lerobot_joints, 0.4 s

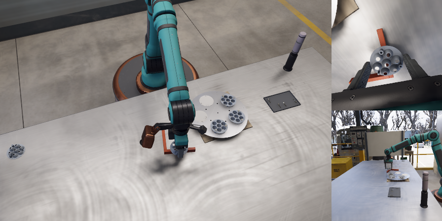R joints -11 15 98 0 67 94, 767 132 46, 0 0 -100, 99 11 0, 74. Base. Camera 1384 87 1046, -63 -1 -78, -2 100 0
{"j1.pos": -10.6, "j2.pos": 14.5, "j3.pos": 98.3, "j4.pos": 0.0, "j5.pos": 67.1, "j6.pos": 94.1, "grip.pos": 67, "forward.pos": 0.0, "left.pos": 0.0, "turn_left.pos": 0.0}

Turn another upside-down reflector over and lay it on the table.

{"j1.pos": -10.7, "j2.pos": 14.9, "j3.pos": 99.1, "j4.pos": 0.0, "j5.pos": 66.0, "j6.pos": 94.3, "grip.pos": 65, "forward.pos": 0.0, "left.pos": -0.1, "turn_left.pos": 0.0}
